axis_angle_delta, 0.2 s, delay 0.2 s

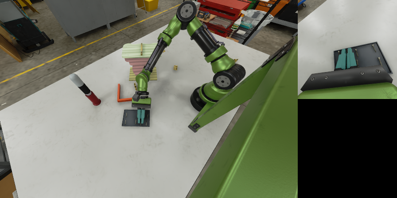R 180 360 781, -51 59 -63, 76 66 0, 7. Camera 28 452 1291, 36 -36 -86, -71 -71 0

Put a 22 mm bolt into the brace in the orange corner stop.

position: 0.2 -0.2 1.1; rotation: -0.80 0.04 -0.60 0.8; gripper: 0.7
